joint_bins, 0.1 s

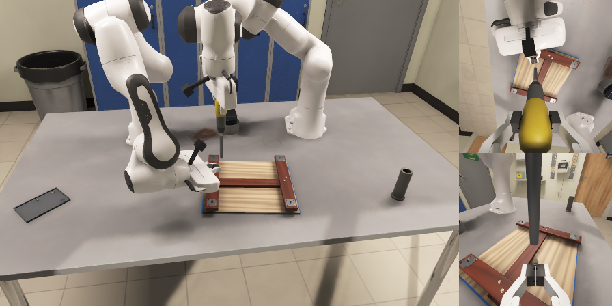R joints -18 32 25 128 66 78 26, 482 -121 898, -33 93 -14, 94 33 0, 2. L joints 111 53 -91 94 52 89 -62, 475 -107 1114, -1 3 -100, -98 -17 0, 34. Camera 1417 -241 1576, -82 14 -55, 16 99 2

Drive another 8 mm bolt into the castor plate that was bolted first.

128 128 128 128 128 128 128 1 126 129 130 127 129 127 129 1
